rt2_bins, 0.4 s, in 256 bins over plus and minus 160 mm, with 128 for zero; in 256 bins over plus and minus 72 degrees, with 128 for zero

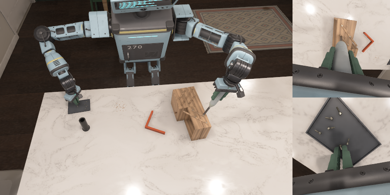R 304 -473 16, 1 0 -100, 88 -48 1, 7. L 565 346 321, 0 -22 -98, 0 -98 22, 32. Base. Camera 1159 -60 1166, -60 4 -80, 8 100 -1

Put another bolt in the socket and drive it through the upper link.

0 128 127 126 128 128 128 235 127 128 127 129 128 128 252 128 128 128
